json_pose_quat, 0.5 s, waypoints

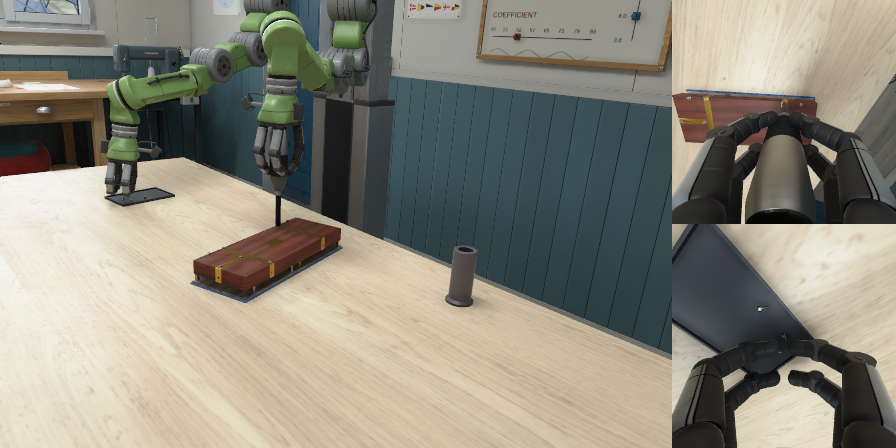R 642 -14 19, 14 0 -99, 52 85 7, 8, tips 18 -12 131, 18 12 131, -18 12 131, -18 -12 131. L 484 459 167, 1 -1 -100, -94 -35 -1, 11, tips 19 13 145, 18 -14 145, -18 -12 144, -18 12 144. Base. Camera 1109 1361 423, -62 -72 -32, -76 64 5
{"right": {"position": [0.642, -0.014, 0.019], "rotation": [0.065, 0.275, 0.959, 0.020], "gripper": 0.008, "thumb": [0.018, -0.012, 0.131], "index": [0.018, 0.012, 0.131], "middle": [-0.018, 0.012, 0.131], "ring": [-0.018, -0.012, 0.131]}, "left": {"position": [0.484, 0.459, 0.167], "rotation": [0.001, 0.822, -0.570, 0.009], "gripper": 0.011, "thumb": [0.019, 0.013, 0.145], "index": [0.018, -0.014, 0.145], "middle": [-0.018, -0.012, 0.144], "ring": [-0.018, 0.012, 0.144]}, "base": [0.000, 0.000, 0.000]}

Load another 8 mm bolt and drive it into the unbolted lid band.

{"right": {"position": [0.642, -0.013, 0.018], "middle": [-0.018, 0.011, 0.131]}, "left": {"position": [0.484, 0.459, 0.162], "rotation": [0.002, 0.821, -0.571, 0.006], "gripper": 0.000, "thumb": [0.016, -0.004, 0.136], "index": [0.026, 0.011, 0.132], "middle": [-0.011, 0.011, 0.132], "ring": [-0.011, -0.012, 0.131]}}
